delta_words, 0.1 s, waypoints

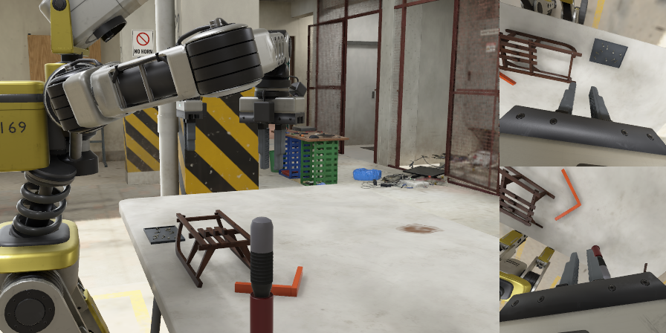R 40 153 979, 0 100 -1, 90 -1 -44, 17. L -161 174 1420, 0 100 0, -32 0 95, 26. Base. Camera 447, 0 16 99, 100 0 0

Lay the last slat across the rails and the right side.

R right 6 near 26 tipnear 1 ccw 3 L near 1 B500500500
